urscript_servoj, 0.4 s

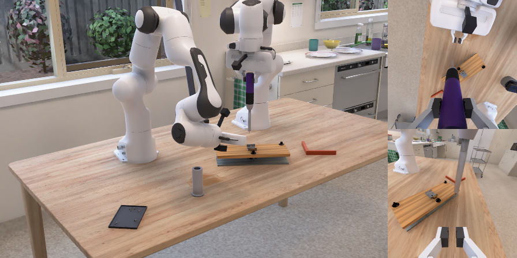R joints 29 19 -32 135 80 86 22, 513 -200 182, -8 95 -31, 99 12 10, 10. L joints 35 18 14 85 -4 77 -25, 512 -118 400, 0 -1 -100, -96 -27 0, 30. Camera 1763 -1279 768, -77 55 -31, 59 81 -2
servoj([0.4985, 0.3326, -0.5544, 2.3476, 1.4038, 1.5037, 0.3839]) # right
rq_move(222) # right
servoj([0.6105, 0.3165, 0.2418, 1.4816, -0.0698, 1.3458, -0.4410]) # left
rq_move(158) # left

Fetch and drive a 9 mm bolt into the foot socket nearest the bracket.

servoj([0.3957, 0.3374, -0.4499, 2.3501, 1.3829, 1.4786, 0.3930]) # right
servoj([0.6103, 0.3159, 0.2418, 1.4797, -0.0696, 1.3479, -0.4411]) # left
rq_move(255) # left
